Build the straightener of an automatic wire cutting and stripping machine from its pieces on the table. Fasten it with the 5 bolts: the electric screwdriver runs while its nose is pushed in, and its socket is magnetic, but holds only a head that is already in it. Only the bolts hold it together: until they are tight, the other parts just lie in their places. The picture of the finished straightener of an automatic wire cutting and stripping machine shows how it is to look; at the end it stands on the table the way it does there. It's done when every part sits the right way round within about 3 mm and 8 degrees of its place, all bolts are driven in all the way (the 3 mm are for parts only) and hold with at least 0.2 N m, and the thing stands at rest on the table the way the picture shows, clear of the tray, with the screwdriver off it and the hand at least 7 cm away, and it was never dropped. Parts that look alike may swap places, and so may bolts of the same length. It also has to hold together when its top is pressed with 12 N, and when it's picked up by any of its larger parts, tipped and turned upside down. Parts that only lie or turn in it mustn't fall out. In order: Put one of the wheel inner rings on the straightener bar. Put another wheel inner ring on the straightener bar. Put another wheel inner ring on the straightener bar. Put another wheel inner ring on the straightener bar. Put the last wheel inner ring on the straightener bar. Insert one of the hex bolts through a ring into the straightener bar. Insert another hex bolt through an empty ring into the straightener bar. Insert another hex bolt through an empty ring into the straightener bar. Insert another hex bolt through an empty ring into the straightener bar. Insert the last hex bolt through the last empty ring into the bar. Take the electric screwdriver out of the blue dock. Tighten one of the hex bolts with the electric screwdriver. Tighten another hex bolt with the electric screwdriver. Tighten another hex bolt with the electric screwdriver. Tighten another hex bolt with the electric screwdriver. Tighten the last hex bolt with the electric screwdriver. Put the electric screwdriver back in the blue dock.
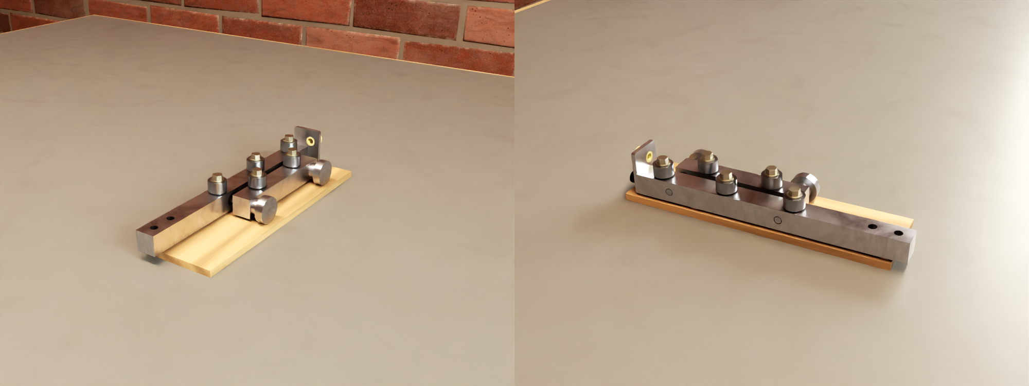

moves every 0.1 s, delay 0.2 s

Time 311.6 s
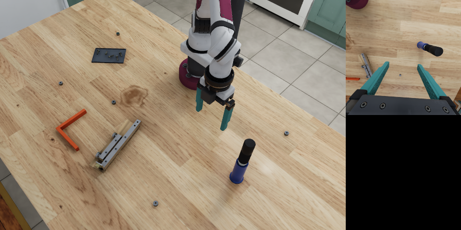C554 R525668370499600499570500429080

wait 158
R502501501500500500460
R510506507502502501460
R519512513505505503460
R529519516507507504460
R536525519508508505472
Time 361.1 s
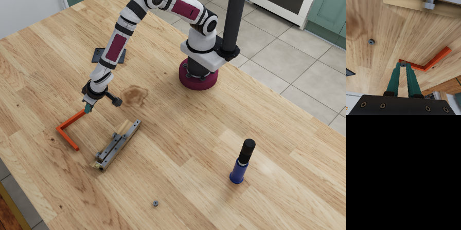C554 R419719416460590518457499410016

R534502462
R531503465
R528504469
R523506475500500499500
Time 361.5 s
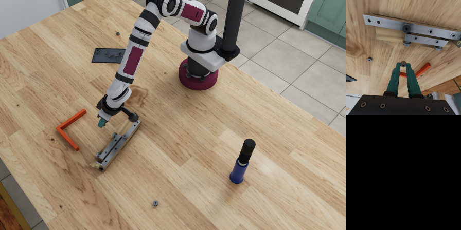C554 R434719400460590518457499410016

R517508480
R511508487
R505509495
R502507499
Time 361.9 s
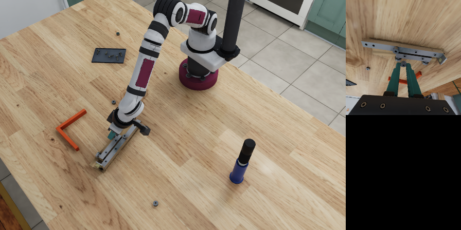C554 R443722390460590519457500410016

R501505500
R500504500
hold
hold
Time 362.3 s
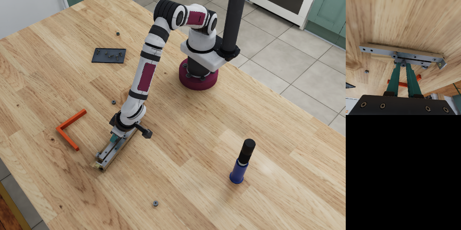C554 R444725390460590518457500410016

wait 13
R500501500
R500503500
R500503500
R500502500
hold
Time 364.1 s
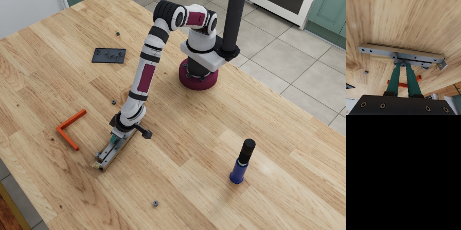C554 R444726390461590519457500410016

R500501500500500500514
R500501500500500500509
hold
hold
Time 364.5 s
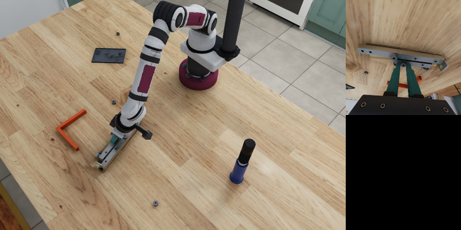C554 R444726390461590519457500410016

hold
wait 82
R500495500
R500490501
R499489509500502500500
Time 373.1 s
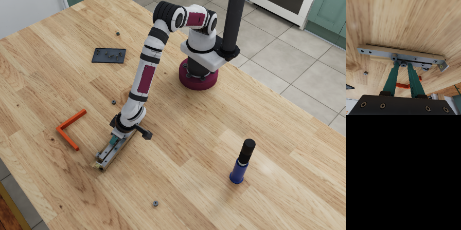C554 R444727390460590519457500410025

R498490521500504500500
R497491534500505500500
R495492544500506500500
R494494549501507500500
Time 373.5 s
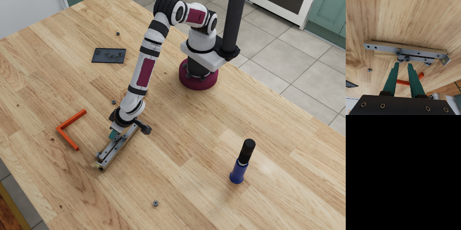C554 R444722394461590519455499411025

R495496551501508500500
R495497553501509500500
R495499554501509500500
R495500553501508500500
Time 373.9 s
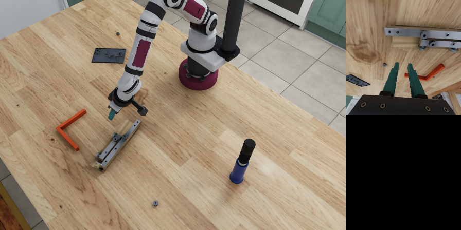C554 R441719415463590522446499416025

R496500552501509500500
R496499551502509500500
R496499551502509500500
R496499552501509500500
